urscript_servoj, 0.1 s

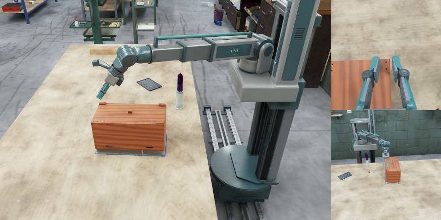R joints -27 96 132 132 -18 -67 -147, 817 319 227, 57 -3 -82, -6 -100 0, 24. Torso joints 605. Base. Camera 527 1487 899, 0 -84 -55, -100 0 0
servoj([-0.4742, 1.6792, 0.132, 0.132, -0.3223, -1.1716, -2.5594])
rq_move(192)
set_torso([0.605])
set_base([0.000, 0.000, 0.0000])

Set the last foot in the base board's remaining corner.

servoj([-0.4765, 1.6784, 0.132, 0.132, -0.3248, -1.1720, -2.5573])
set_base([0.000, 0.003, 0.0001])
